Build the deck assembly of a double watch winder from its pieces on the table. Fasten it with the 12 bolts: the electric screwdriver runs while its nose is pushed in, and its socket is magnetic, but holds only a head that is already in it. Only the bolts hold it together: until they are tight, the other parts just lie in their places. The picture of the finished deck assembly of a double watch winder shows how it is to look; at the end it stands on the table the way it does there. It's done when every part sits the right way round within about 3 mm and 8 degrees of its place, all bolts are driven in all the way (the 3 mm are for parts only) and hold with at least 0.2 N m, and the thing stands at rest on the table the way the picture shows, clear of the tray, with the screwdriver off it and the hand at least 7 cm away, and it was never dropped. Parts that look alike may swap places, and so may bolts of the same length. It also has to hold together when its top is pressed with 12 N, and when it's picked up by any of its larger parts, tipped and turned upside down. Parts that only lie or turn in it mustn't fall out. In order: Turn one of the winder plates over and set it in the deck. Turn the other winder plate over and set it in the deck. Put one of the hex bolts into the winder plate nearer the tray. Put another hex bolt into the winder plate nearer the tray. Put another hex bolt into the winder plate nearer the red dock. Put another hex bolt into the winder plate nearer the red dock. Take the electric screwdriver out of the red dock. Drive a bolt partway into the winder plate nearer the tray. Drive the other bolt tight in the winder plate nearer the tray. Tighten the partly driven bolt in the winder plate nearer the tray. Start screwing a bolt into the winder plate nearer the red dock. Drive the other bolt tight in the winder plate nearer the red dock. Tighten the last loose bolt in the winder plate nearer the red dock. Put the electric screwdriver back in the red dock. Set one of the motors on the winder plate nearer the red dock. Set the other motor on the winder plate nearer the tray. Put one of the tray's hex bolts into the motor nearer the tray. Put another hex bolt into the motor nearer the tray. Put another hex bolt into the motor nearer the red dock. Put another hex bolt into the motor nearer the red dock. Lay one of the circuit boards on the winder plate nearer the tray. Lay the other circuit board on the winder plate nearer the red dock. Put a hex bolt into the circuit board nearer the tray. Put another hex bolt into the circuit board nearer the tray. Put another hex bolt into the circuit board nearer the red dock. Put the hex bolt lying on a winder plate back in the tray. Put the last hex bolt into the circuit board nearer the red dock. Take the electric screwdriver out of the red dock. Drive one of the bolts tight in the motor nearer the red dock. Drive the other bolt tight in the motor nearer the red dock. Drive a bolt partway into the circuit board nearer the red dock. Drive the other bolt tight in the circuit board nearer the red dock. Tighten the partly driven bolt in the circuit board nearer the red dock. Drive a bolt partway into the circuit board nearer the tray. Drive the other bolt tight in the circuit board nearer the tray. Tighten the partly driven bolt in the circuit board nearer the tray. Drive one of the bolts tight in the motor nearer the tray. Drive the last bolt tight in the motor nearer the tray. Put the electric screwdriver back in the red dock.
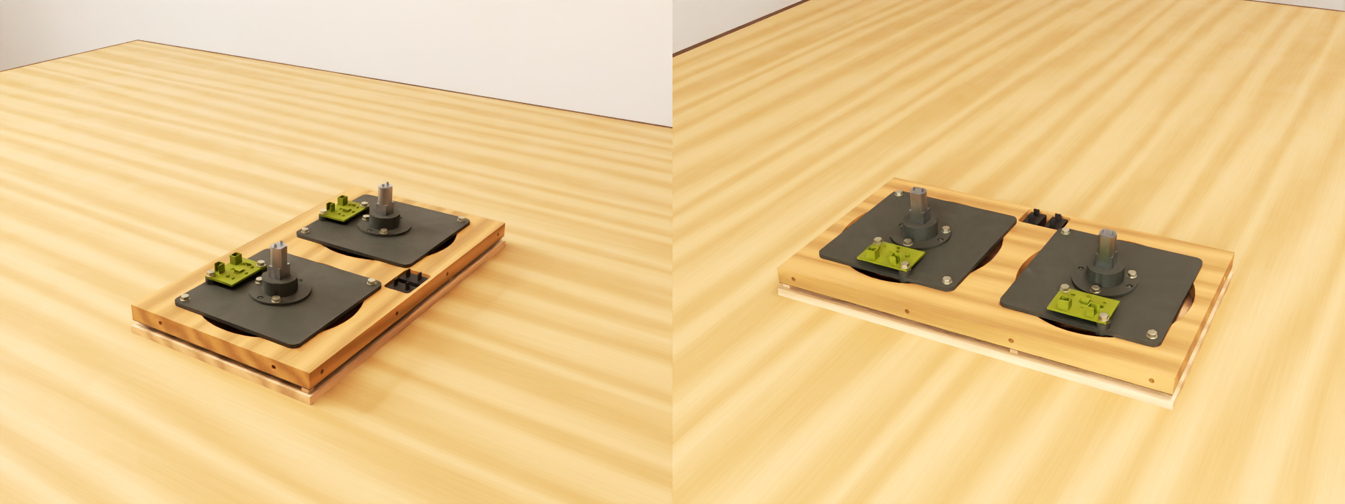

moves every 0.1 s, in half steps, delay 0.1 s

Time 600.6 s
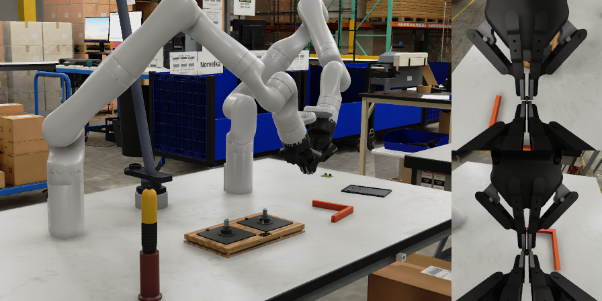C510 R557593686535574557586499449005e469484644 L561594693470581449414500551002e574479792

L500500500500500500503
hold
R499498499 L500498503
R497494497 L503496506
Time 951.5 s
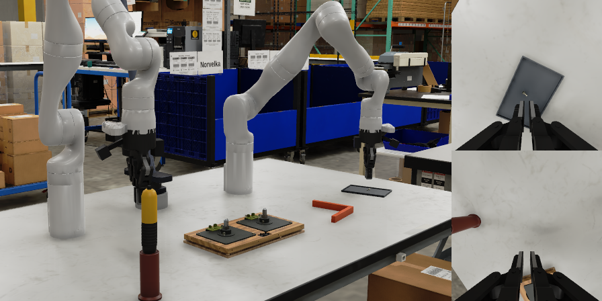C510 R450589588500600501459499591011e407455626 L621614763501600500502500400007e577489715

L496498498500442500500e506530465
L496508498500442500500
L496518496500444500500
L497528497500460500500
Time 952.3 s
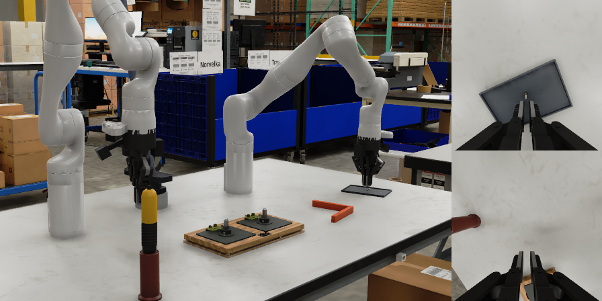C510 R450589588500600501459499591011e407455626 L620621762500600501557500418007e581499708

L500502500500500500500
hold
hold
hold
hold
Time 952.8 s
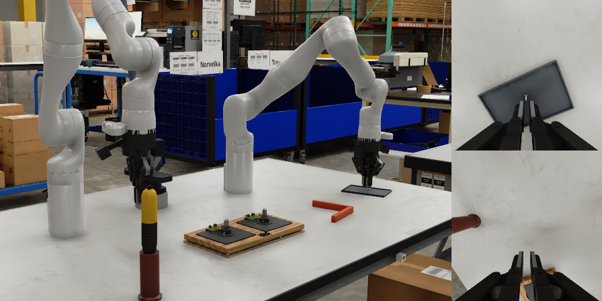C510 R450589588500600501459499591011e407455626 L620621762500600501557500418007e581499708

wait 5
L500504500500502500500
L497506500500504500500
L496510501500504500500
L497514500500504500500
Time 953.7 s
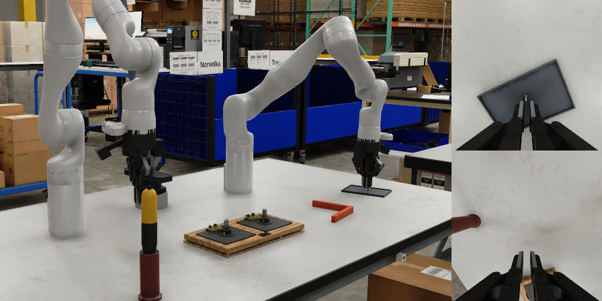C510 R450589588500600501459499591011e407455626 L620622762500600501555500416007e582499709

L499514501500504500500
L500512500
L500506500
L499504499
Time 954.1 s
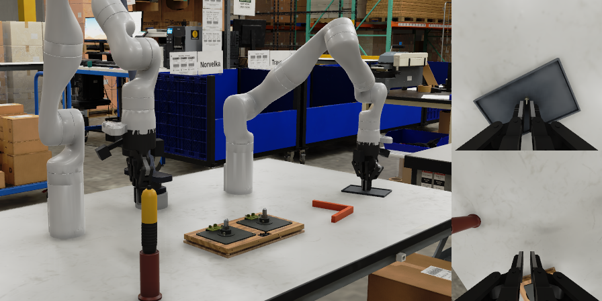C510 R450589588500600501459499591011e407455626 L620625762500600501553500415007e583500709

hold
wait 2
L500502500500500500495
hold
hold
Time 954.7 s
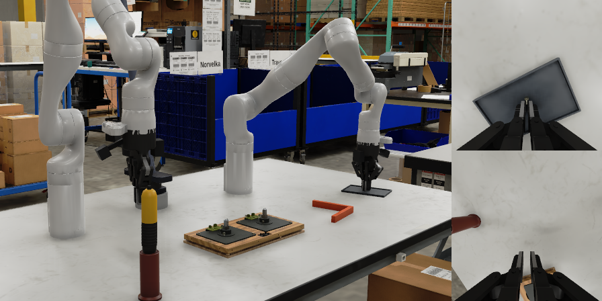C510 R450589588500600501459499591011e407455626 L620625762500600501553500415002e583500709

hold
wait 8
R507500504501504501500 L500500500
R518500513503510500500 L500496500
R534500528506522497500e520502506 L497484500
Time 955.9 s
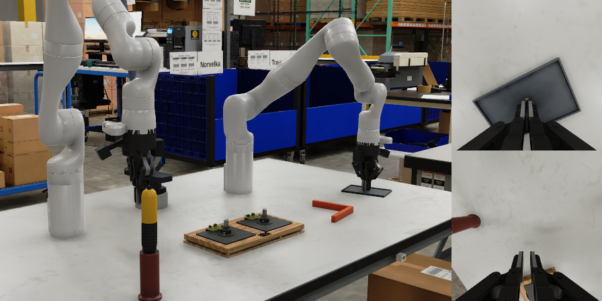C510 R451589589499600502461498592011e408455626 L620625762500600501553500415002e583500709

R552498544510536496500 L496468496499504501500
R564498558513546496500 L489460485496516501500
R571498565514550495500e536504515 L473456468493536504500
R574498568516550496500 L459460453488550505500e452432525
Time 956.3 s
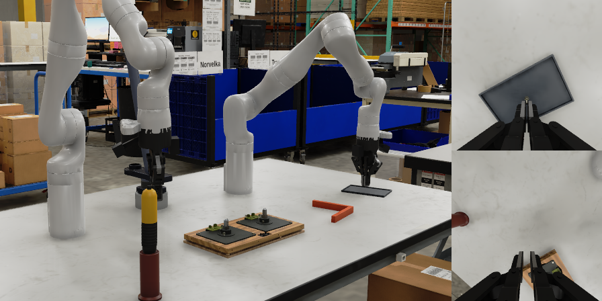C510 R463589599503600509488492599011e414455628 L618618760500600498546499411002e577492710

R573494563517550498500 L454466445487560504500e447414558
R569496562516548499500e532506508 L451470442483566502500e448414573
R569498559516546499500 L449470436482570501500
R567500560517546501500 L447470434480570499500
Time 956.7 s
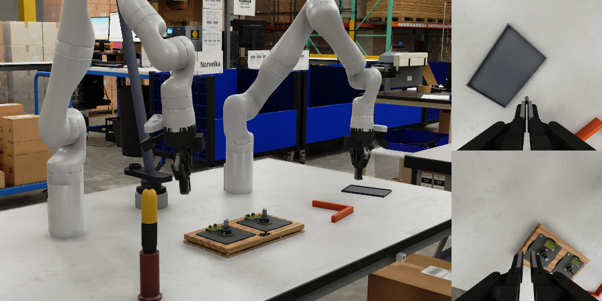C510 R478588612509598518524481595011e421457630 L607611748495599489501489401002e566476723

R564498558518544502500 L449472436480566499500
R563496556518542502500 L448474442480564496500
R560498553518540502500 L448476442479564495500
R559500554517540503500 L450478440478562494500
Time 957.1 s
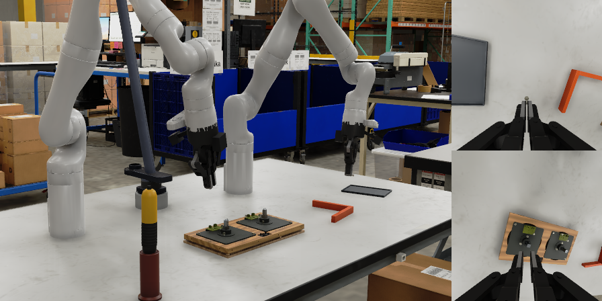C510 R492588625514595526554470579011e428459630 L595605735489597479453476415002e557468730

R560500553518540505500 L451480439476562492500
R559498554518538505500 L451482442475560491500e480478546
R558498550517538506500 L454484445476556489500e485478560
R556498552518536508500 L454484445476556489500e489482556
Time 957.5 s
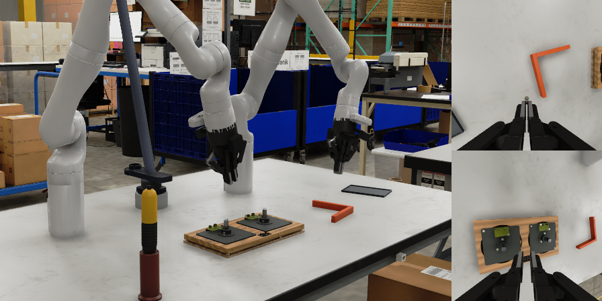C510 R506588638519592534577464552011e435462632 L584600721483593468417469455002e552463739

R558498550520536506500 L453484440474556486500e491486552
R559496552520536506500 L453482440472556485500e495490554
R558496550519536509500 L454484442474554483500e499492555
R556496549519534509500 L455484443472552482500e504496554
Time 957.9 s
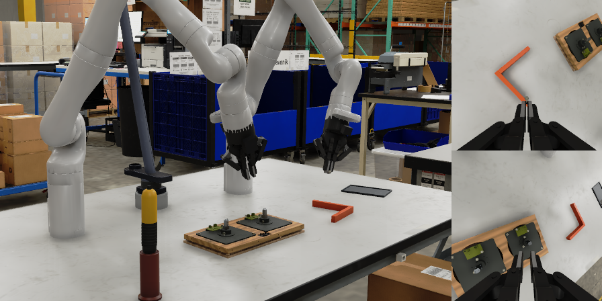C510 R517587647523589540589464528011e443465634 L574597710478589461404473494002e550460750

R558498550519534509500 L454484445471552483500e511500550
R560496553521536511500 L452486446470552482500e518504549
R563496556524538514500 L455490446471550481500e527510549
R567496558526540514500 L466492458476538486500
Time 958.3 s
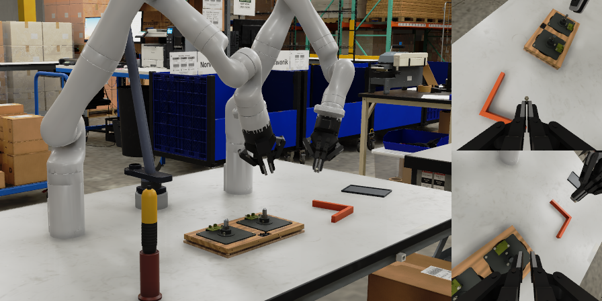C510 R530587659527584546596470498011e451469637 L564594698473584453407490536002e553461760

R570498563529542517500 L481494474483522491500
R571498565529542519500 L493500487492510497500
R573498566529540519500
R566504559524534514500
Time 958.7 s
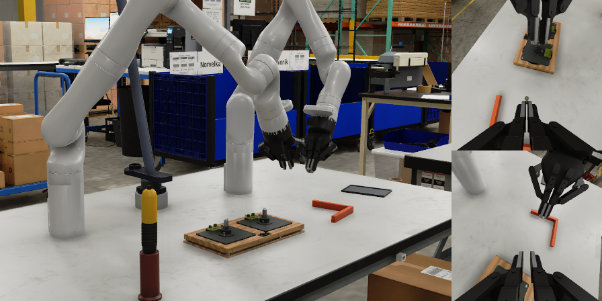C510 R545586673531578554592488464011e460476640 L561594693470581449414500551002e556462762

R551516551517524509500 L500500500
R534524539510514505500
R523524525504506502500
R511518515
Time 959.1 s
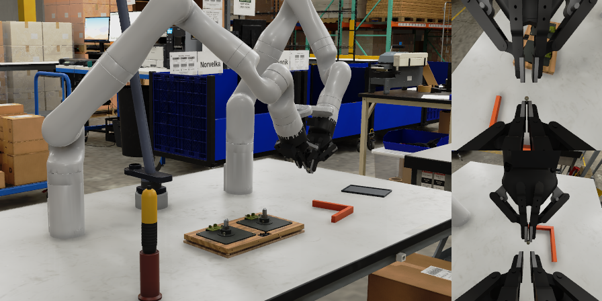C510 R555590683535575557586499449011e467482643 L561594693470581449414500551002e556462762

R505510509
hold
hold
R501500499
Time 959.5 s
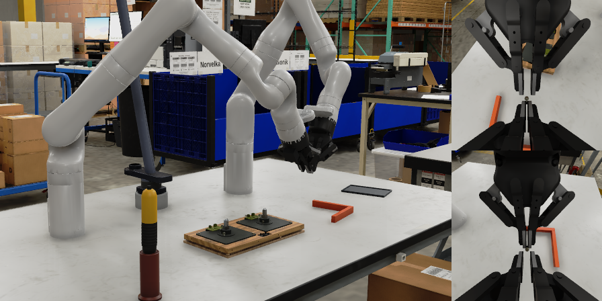C510 R556592685535574557586499449011e468482644 L561594693470581449414500550002e556462762

hold
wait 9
R501500501
R501502504
R501504507501500501500
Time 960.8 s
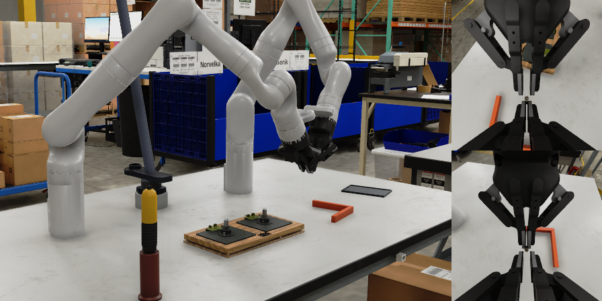C510 R556592685535574557586499449011e468483644 L561594693470581449414500550002e556462762

R501506507
R503504506
R503504503
R501502501
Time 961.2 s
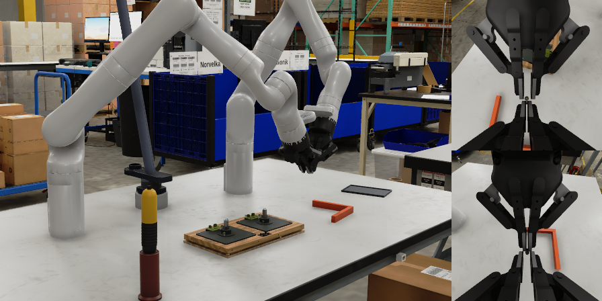C510 R557593686534574558586500449011e469484644 L561594693470581449414500550002e556462762

R500502500
hold
hold
R500500500500500500489
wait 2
L501500499499500499500
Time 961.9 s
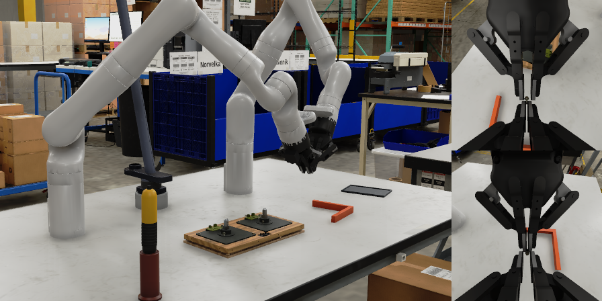C510 R557593686535574557586500449006e469484644 L561594693470581449414500550002e556462762

hold
L500500500
hold
hold
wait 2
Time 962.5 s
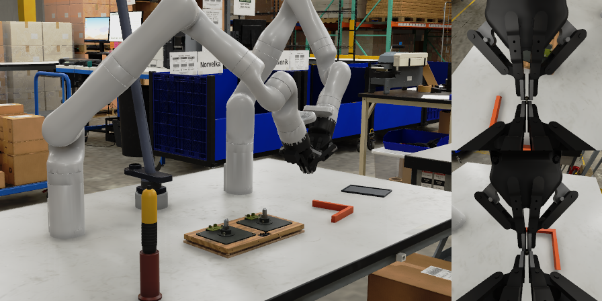C510 R557593686535574557586500449005e469484644 L561594693470581449414500551002e556462762

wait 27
L500500500500500500514
L500500500500500500503
hold
R500496497 L501500501
R497492491e496496504 L501498504
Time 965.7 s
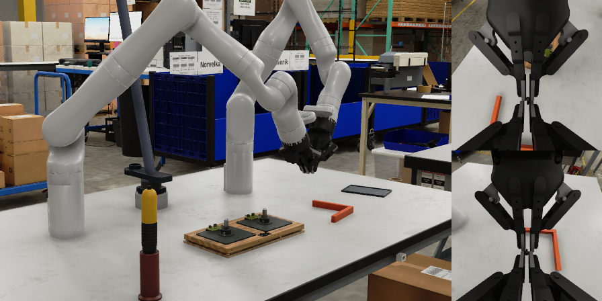C510 R556593686534574558586500449005e469484644 L561594693470581449414500551008e556462762

R492482483 L505494512
R484478477499500501500 L509490516
R467482465494502505500 L513486520
R449492454488504511500 L513486523
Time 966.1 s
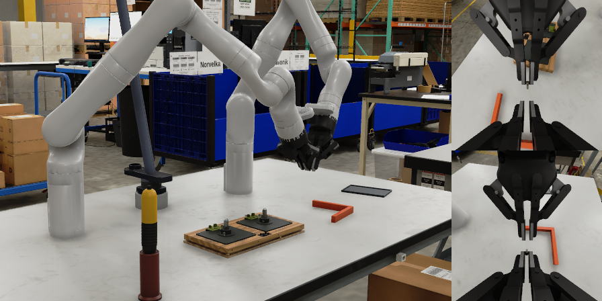C510 R552589681534576556586500448005e465480644 L563592696471581449414501551008e554461764

R434506450484506515500 L511490517
R424514448481506518500 L507494510
R418522448478506520500 L503496506
R417522446477508519500
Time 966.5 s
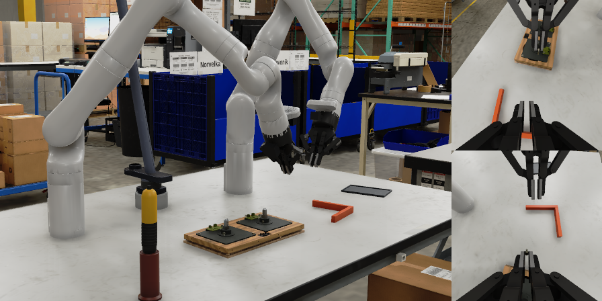C510 R537591670527586544583503444005e457473647 L564590699470581449414501551008e552460765

R418524445477510519500 L500500500
R420524443477510519500
R420524443475508520500
R420522441475508518500
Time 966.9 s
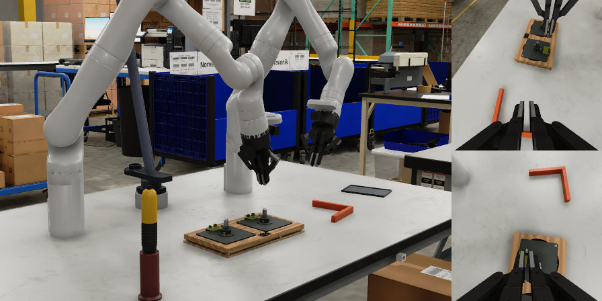C510 R519596658517595528578504438005e450468652 L564590699470581449414500551008e552460765

R419520442475510518500
R421518442475510518500
R421520445474510516500
R426522446475508515500
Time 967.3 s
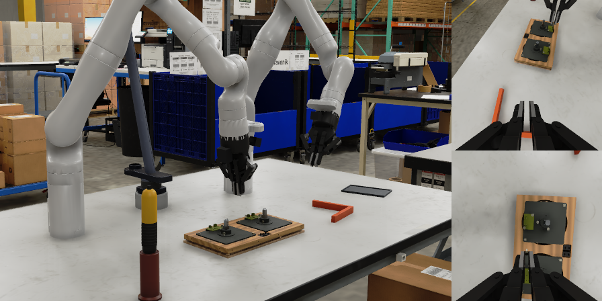C510 R502600645507599510573502431005e445466657 L564590699470580449414500551008e552460765

R441526460481506512500e499504534
R461526473487506509500
R479524487491502505500
R493516496
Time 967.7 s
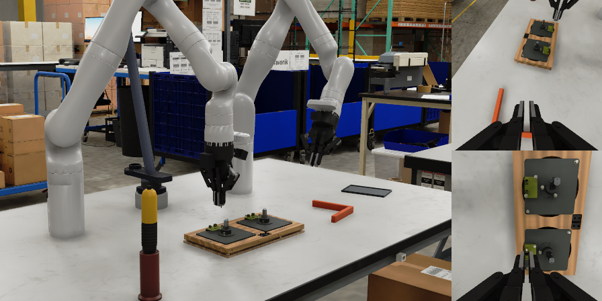C510 R493605639501600500570500429005e446467662 L564590699470581449414500551008e552460765

R500508500
hold
R500500500
hold
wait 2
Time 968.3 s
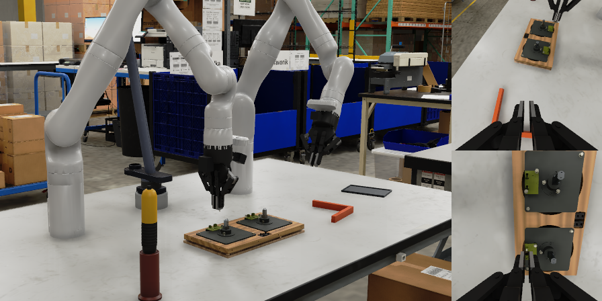C510 R493606639501600499570499429005e446468662 L564590699470581449414500551008e552460765

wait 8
R499500499
R495502494
R488504487
R478506479
R471510472
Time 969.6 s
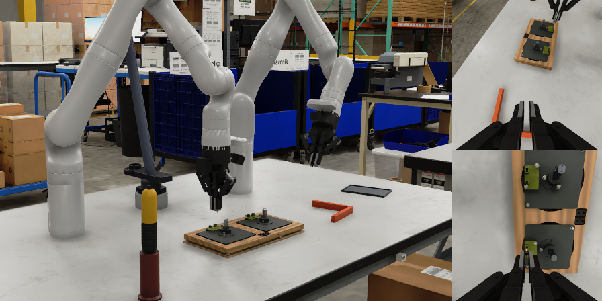C510 R490607636501600499570499429005e446467661 L564590699470581449414500551008e552460765

R471516472
R477522475
R485524484
R493524493
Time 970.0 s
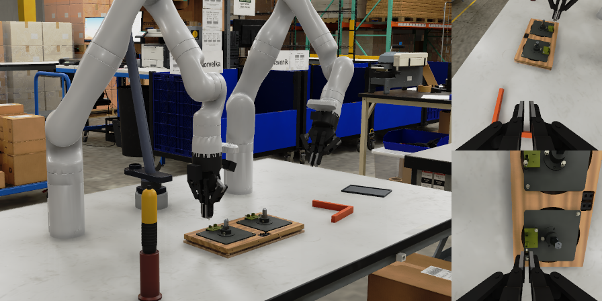C510 R485612631501600500570499429005e447467657 L564590699470581449414500551008e552460765

R497518497
R499514501
R500508500
R500504500
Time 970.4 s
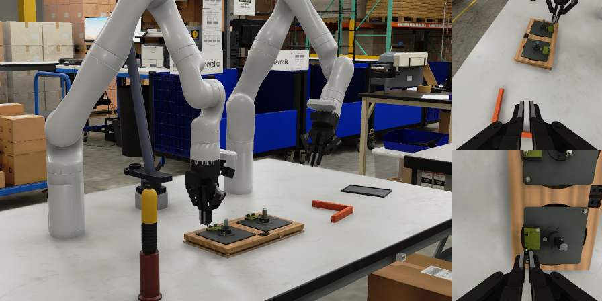C510 R485615631501600499570499429005e450469656 L564590699470581449414500551008e552460765

hold
hold
R500500500
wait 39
R500502500
hold
R500504500
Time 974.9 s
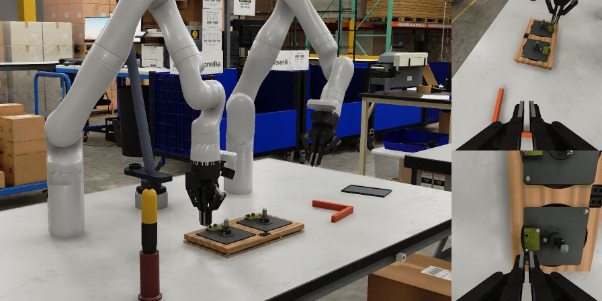C510 R485615631501600499570499429005e450469656 L564590699470581449414500551008e552460765

R500504500
R500504500
R500502500
R500504500
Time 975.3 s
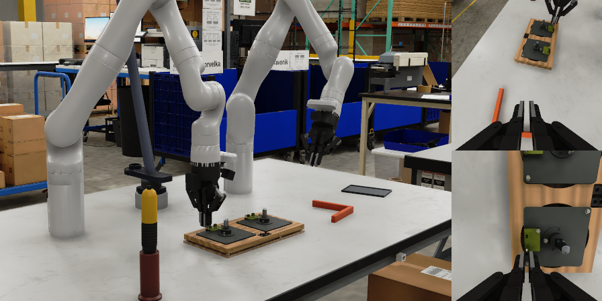C510 R485616631501600499570499429005e451469656 L564590699470581449414500551008e552460765

hold
hold
hold
hold
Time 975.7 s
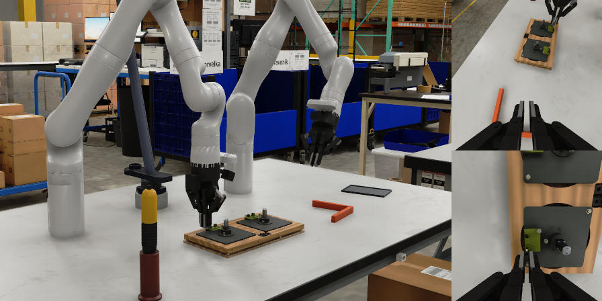C510 R485616631501600499570499429005e451470656 L564590699470581449414500551008e552460765

hold
hold
hold
hold
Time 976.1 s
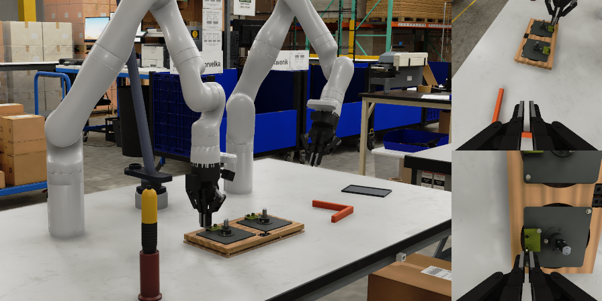C510 R485616631501600499570499429005e451470656 L564590699470581449414500551008e552460765

R500500503
hold
R499502501
R499504499
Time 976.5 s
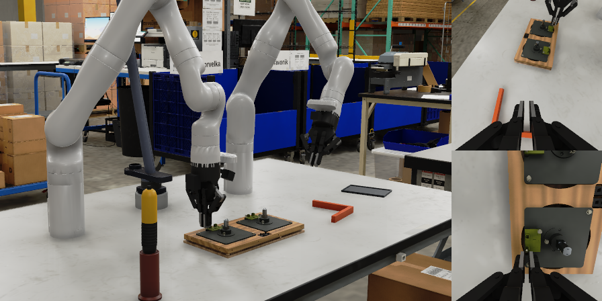C510 R485616631501600499570499429005e451470656 L564590699470581449414500551008e552460765

R499506499
hold
R500504500
hold
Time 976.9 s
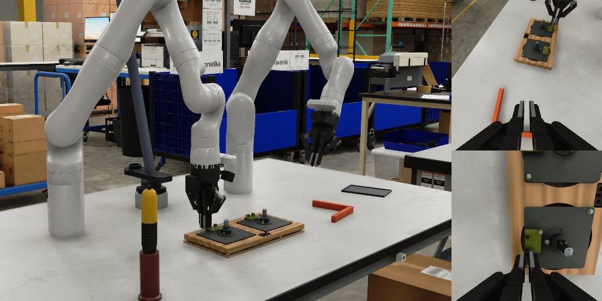C510 R485617631501600500570499429005e452470656 L564590699470581449414500551008e552460765

hold
R499504501
R497504503
hold
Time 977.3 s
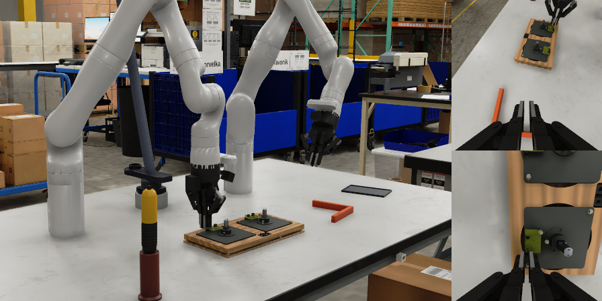C510 R485617631501600499570499429005e451470656 L564590699470581449414500551008e552460765

hold
R497504500
R499504499
hold
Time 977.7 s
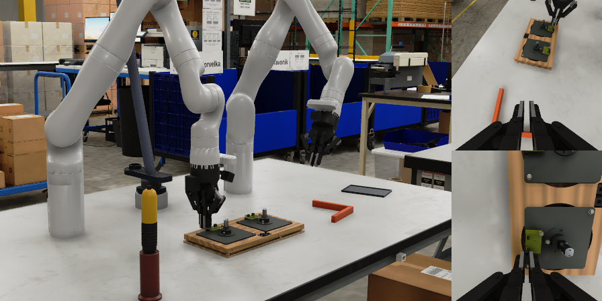C510 R485617631501600500570499429005e451470655 L564590699470581449414500551008e552460765

R499502499
R500502500
hold
hold
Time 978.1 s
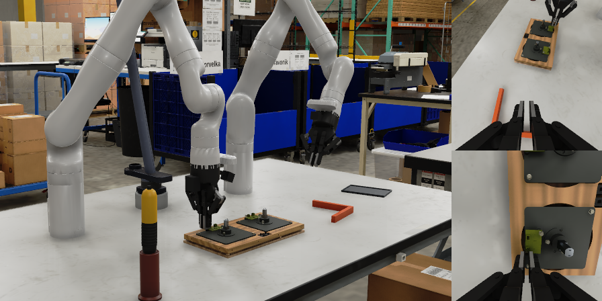C510 R485617631501600500570499429005e452470656 L564590699470581449414500551008e552460765

hold
hold
hold
hold
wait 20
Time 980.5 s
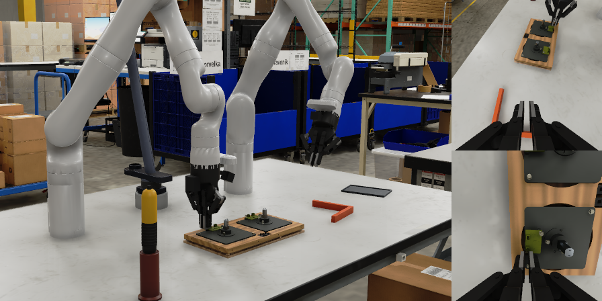C510 R485617631501600500570499429005e452470656 L564590699470581449414500551008e552460765

hold
hold
hold
hold
